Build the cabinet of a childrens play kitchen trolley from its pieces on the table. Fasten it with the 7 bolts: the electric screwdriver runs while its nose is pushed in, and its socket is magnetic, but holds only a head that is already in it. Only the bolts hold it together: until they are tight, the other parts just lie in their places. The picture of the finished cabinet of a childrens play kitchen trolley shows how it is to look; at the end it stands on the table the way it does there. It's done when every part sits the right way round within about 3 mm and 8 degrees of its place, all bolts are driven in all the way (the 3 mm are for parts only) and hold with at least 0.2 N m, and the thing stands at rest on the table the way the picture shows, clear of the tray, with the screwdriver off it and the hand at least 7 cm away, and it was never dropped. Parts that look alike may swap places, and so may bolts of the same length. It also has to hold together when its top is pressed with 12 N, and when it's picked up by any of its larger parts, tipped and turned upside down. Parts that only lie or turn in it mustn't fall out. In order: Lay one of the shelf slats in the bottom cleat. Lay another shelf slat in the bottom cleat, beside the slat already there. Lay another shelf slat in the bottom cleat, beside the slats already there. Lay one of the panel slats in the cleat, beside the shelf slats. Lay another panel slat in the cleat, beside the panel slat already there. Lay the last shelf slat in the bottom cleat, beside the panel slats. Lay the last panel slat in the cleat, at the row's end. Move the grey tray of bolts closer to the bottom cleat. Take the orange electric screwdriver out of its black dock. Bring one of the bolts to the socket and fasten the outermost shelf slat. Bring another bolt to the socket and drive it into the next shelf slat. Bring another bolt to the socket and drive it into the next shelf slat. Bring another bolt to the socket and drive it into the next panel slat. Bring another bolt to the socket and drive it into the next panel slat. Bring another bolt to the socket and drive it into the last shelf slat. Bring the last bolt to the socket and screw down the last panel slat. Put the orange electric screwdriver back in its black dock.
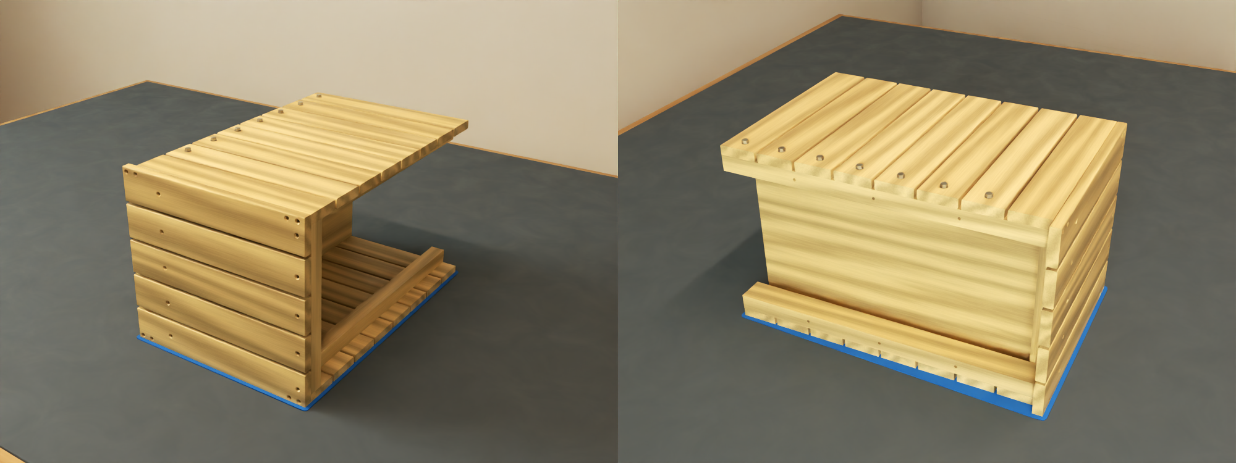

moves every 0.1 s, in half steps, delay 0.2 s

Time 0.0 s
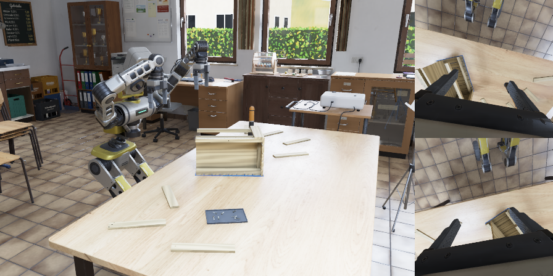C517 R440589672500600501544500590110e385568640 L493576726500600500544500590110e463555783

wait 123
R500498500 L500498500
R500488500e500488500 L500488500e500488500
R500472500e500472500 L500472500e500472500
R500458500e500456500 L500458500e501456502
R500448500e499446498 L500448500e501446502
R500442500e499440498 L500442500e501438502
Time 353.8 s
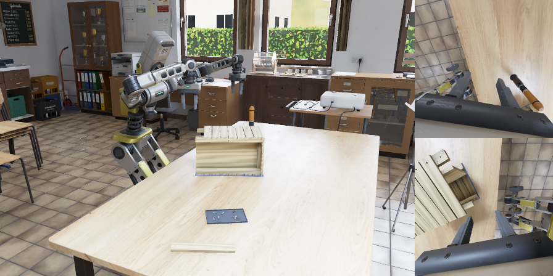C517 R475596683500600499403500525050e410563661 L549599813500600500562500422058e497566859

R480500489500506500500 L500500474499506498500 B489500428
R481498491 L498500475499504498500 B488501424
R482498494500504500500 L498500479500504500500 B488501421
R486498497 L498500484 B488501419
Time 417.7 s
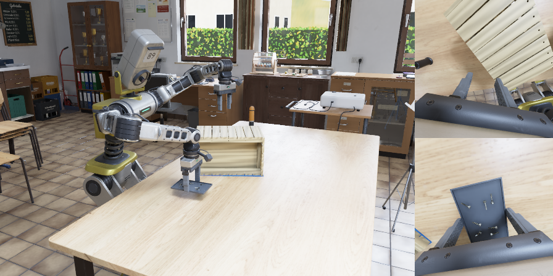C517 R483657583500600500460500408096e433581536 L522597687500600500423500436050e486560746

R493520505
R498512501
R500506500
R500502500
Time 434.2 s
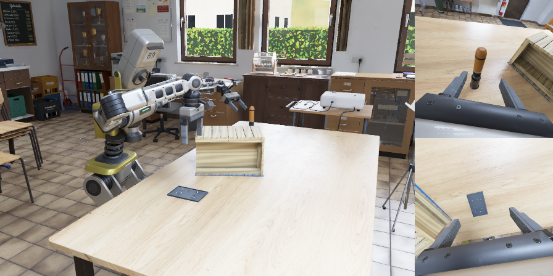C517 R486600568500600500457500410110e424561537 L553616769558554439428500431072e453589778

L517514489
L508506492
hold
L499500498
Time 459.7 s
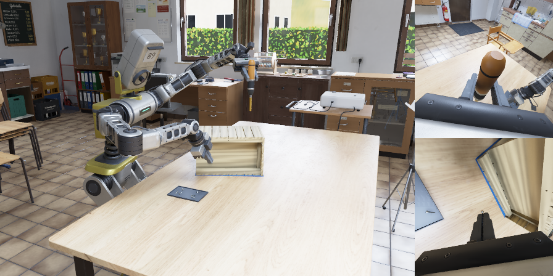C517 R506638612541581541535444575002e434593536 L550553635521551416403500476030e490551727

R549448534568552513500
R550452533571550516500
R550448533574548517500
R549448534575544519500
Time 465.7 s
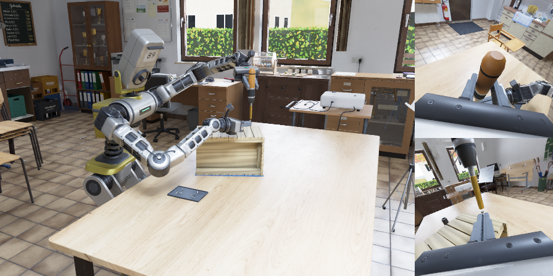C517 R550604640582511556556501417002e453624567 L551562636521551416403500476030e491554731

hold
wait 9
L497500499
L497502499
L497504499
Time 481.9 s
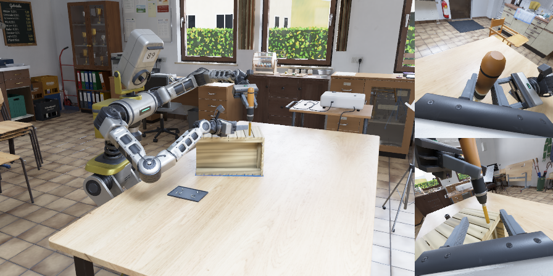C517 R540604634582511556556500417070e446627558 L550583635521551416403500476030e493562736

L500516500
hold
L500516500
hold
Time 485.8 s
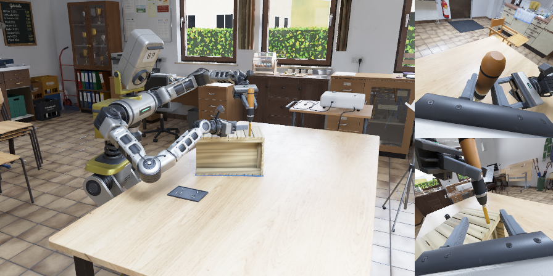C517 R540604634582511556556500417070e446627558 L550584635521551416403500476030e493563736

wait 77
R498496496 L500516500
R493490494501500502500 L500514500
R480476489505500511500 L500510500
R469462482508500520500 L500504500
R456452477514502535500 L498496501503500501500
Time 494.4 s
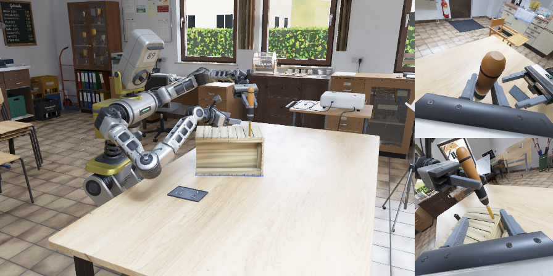C517 R530594628578526557552523418070e446619553 L550583635521551417403500476030e493562736

R425538470519528577463 L486450502
R428556471513534575500 L483444501
R429564469509540570487 L478436500
R428566467506546567500 L476438499
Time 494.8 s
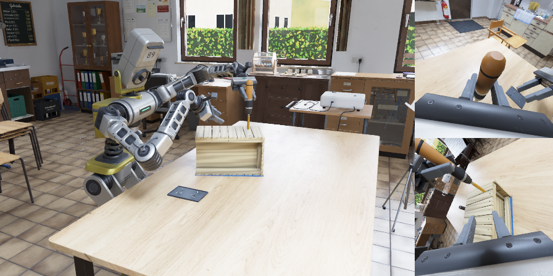C517 R514595622564556552516556419022e446610549 L548573635521551417403500476030e491558735

R428564467501548565500 L478444498
R432562467497550560500e493486488 L483450501
R435566468493550552500e484472476 L486458503
R441572472491548547500e480468472 L488468503
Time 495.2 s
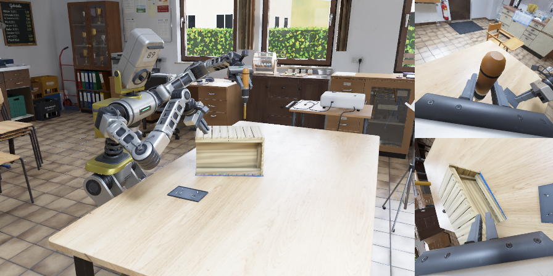C517 R498608615544581537462555426009e445609547 L543560635521551417403500476030e488552735

R447578476491544541500e483482479 L491478499
R455584480490540532500e483494485 L496486500e494490496
R460586482490538528500
R463586483488536524500
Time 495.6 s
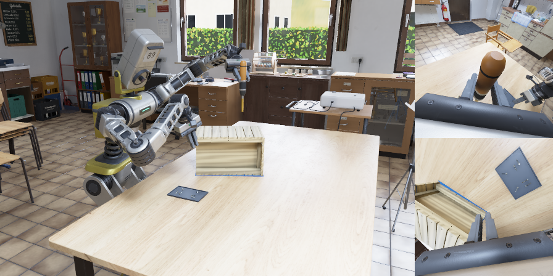C517 R485624609523595520423531445009e441603542 L541553636521551417403500476030e487550734

R463590485488532522500
R468584485488528518500
R472574484489526515500
R478556488492520512500
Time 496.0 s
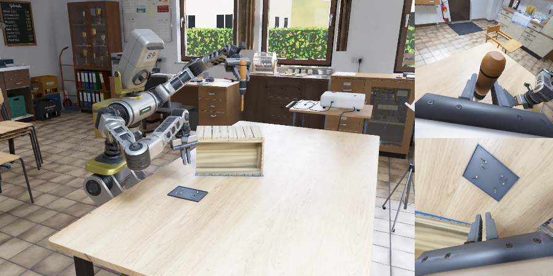C517 R477643606509599507407511466009e438608541 L541553636521551417403500476030e486549734

R486538493495514509500
R492520497
R497506499498502501500
hold
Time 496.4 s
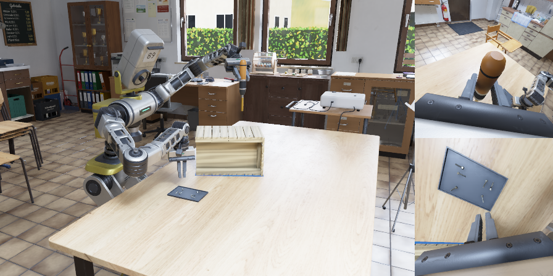C517 R472655603500600501402500481009e436613542 L541553636521551417403500476030e486549734

hold
hold
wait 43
R501504497
R501508493
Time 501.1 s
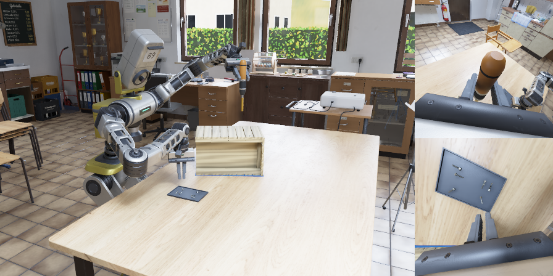C517 R472656603499600500402499482009e436614542 L541553636521551417403500476030e486549734

R501516487
R503526481
R502532478
R501534480
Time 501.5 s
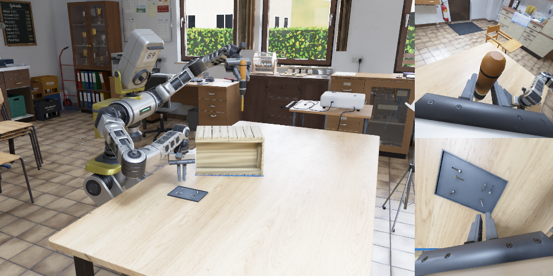C517 R472659601499600500402499482009e434614541 L541553636521551417403500476030e486549734

R500528485
R500518494
R500512500
hold
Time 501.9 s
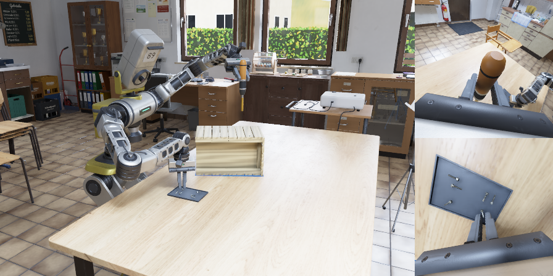C517 R472665597499600500402499482009e430616539 L541553636521551417403500476030e486549734

R500502500
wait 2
R500500500
hold
R500500500500498500491
hold
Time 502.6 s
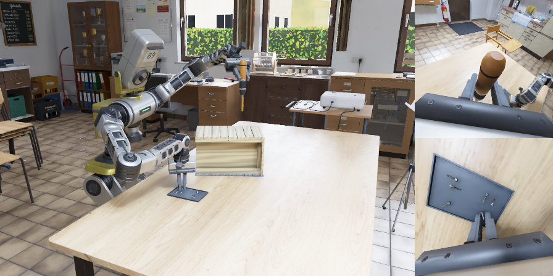C517 R473666597499600500402499482009e430616539 L541553636521551417403500476030e486549734

R500500500500500500500
hold
hold
hold
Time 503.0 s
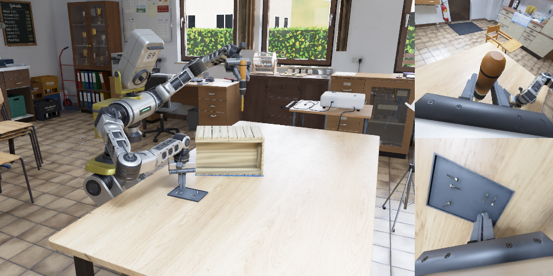C517 R473666597499600500402499481001e430616539 L541553636521551417403500476030e486549734

hold
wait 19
R500496500
R500492500
R503480503501496497500
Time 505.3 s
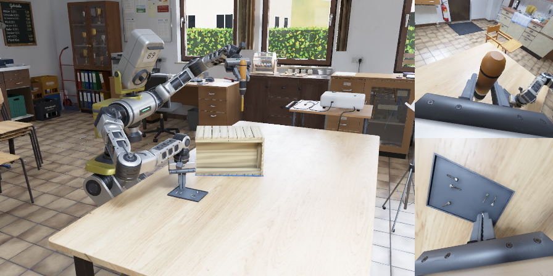C517 R473666597499600500402499481002e430616539 L541553636521551417403500476030e486549734

R509466507504492494500
R518448512507482491500e508474494
R530434520510468483500
R540422529515456474500
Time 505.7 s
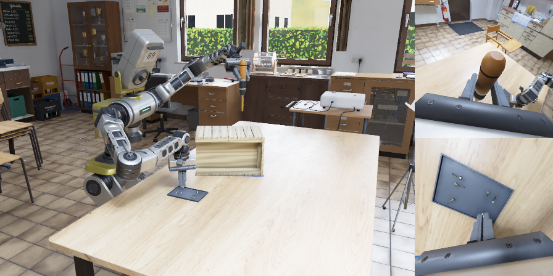C517 R474662598501600501402502478002e430615539 L541553636521551417403500476030e486549734

R546414533518450469500
R551412535515444463500
R557416539514440455500
R562422541512440450500
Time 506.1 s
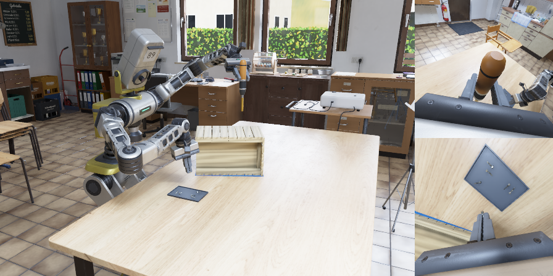C517 R482646603516598514415521452002e432609538 L541553636521551417403500476030e486549734

R562428541509442444500
R565432542505444439500
R567434542501446435500
R568432545494450429500
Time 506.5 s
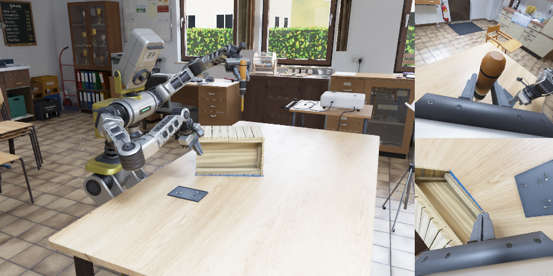C517 R495629612539585534457550425002e434606538 L541553636521551417403500476030e486549734

R569428547492456423500e515508511
R572432548487464421500
R575442545484472418500
R573458541480480420500
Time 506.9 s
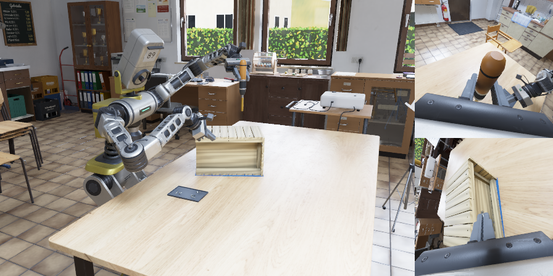C517 R510614622561560551515555418002e436608540 L541553636521551417403500476030e486549734

R569474541477488423500
R562488541480494435500
R557498539485498452500
R550504533490502471500e528522542
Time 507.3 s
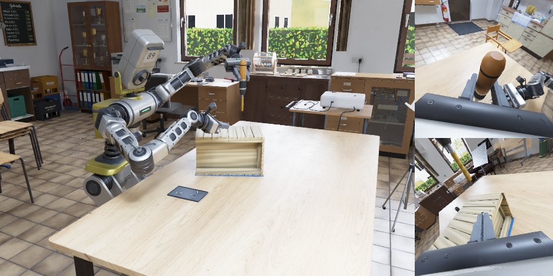C517 R525604631578526557553521418002e442614546 L541553636521551417403500476030e486549734

R544508527495502487500
R534508520
R523506514
R512502508
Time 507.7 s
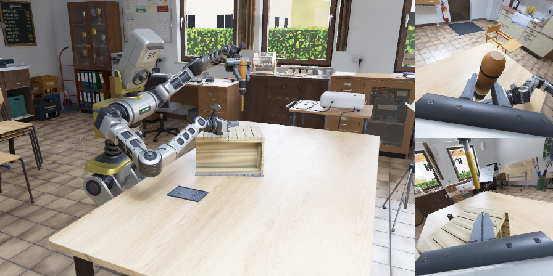C517 R537603638583511555556501417002e448619555 L541553636521551417403500476030e486549734

hold
hold
R500500500
hold
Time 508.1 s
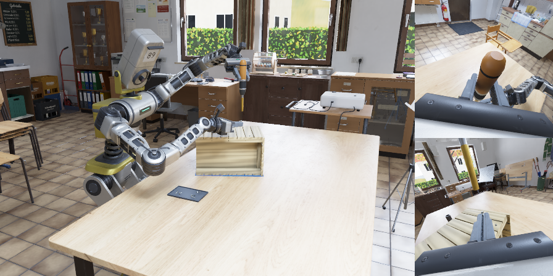C517 R540604640583511555556501417002e450619557 L541553636521551417403500476030e486549734

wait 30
L500508500
L501520502
L502534504
L502544504
L501540502
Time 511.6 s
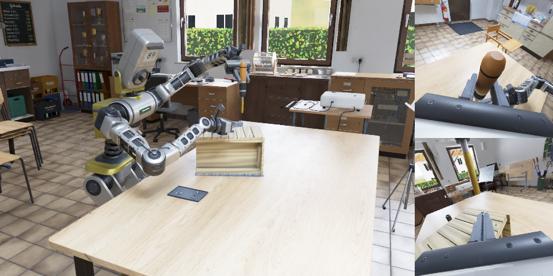C517 R540604640583511555556501417002e450619557 L541556636521551417403500476030e486550735

L500526500
L498510501
hold
L501498502
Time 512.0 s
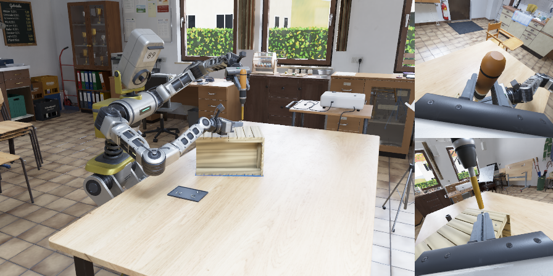C517 R540604640583511555556501417002e450619557 L541563636521551417403500476030e487553737

hold
hold
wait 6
L497500499
L497502497
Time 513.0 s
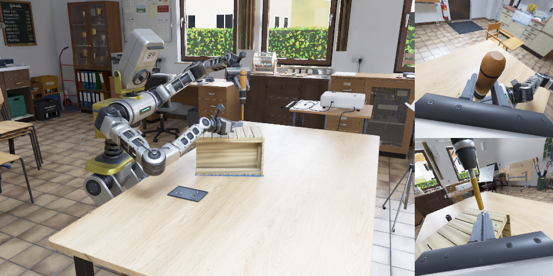C517 R540604640583511555556501417002e450619557 L541563636521551417403500476030e487553737

L497504499
L497506499
L498508501
L498508501
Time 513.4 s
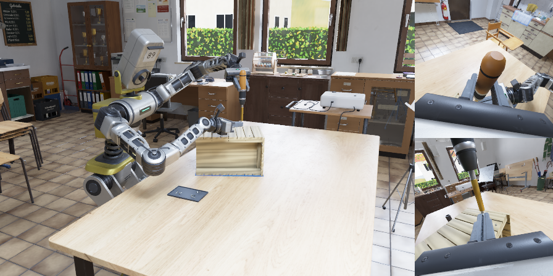C517 R540604640583511555556501417002e450619557 L541564636521551417403500476030e487553737

L499508503
L499508503
L500508500
L500510500
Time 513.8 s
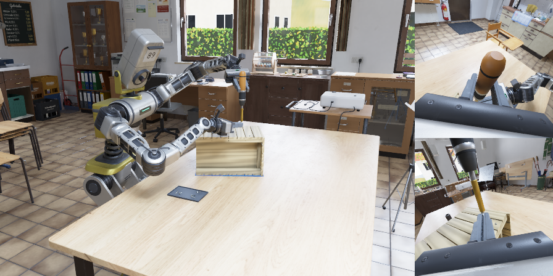C517 R540605641583512555556501417002e450619557 L541565636521550416403500476030e487554738

L500510500
L500512500
L500512500
L500512500
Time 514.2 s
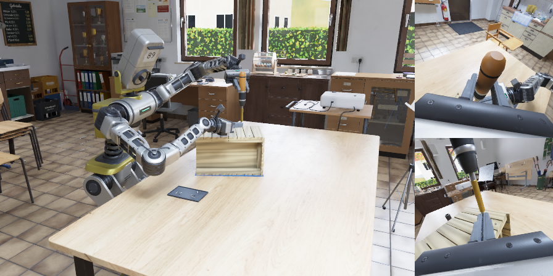C517 R540605640583512555555501417002e450619557 L541566636521550416403500476030e487554738

L499512503
hold
L500506500
L500502500
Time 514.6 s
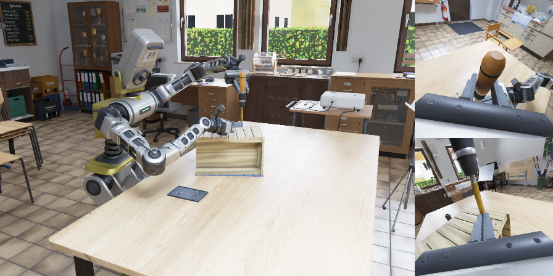C517 R540605641582512555556500417002e450618557 L541566636521550416403500476030e487555739

L498500501
L499498503
hold
hold
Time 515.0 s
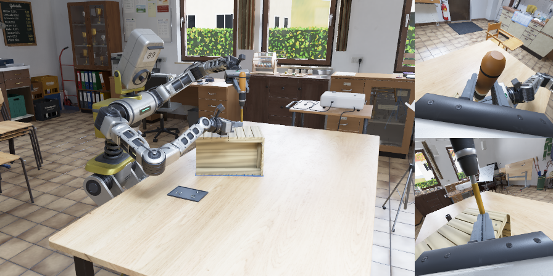C517 R540604641583512555556501417001e450619557 L541566636521550416403500476030e487554738

hold
hold
hold
hold
hold
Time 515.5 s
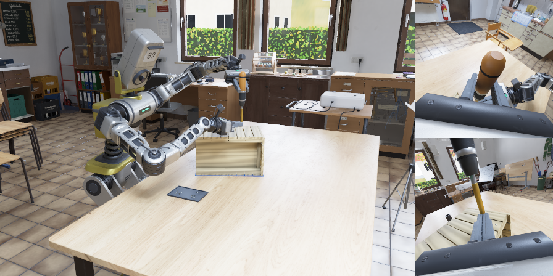C517 R540604641582512555556501417001e450619557 L541566636521550416403500476030e487554738

hold
L497500499
hold
hold
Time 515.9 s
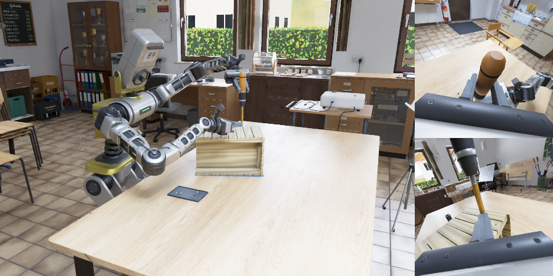C517 R540604640582512555556500417000e450619557 L541566636522551416403501476030e487554739

R500500500500500500514
R500500500500500500507
hold
L500498500
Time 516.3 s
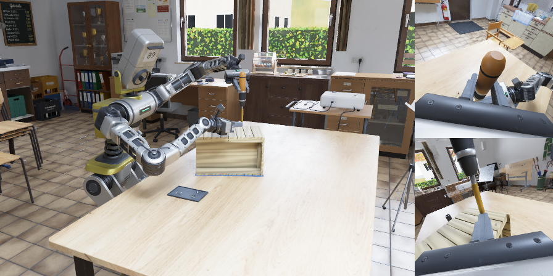C517 R540604640583512555556501417000e450619557 L541566636522551417403501476030e487554738

R500498500502500499513
R497498499
R491500493500500500524 L500494500
R481502486
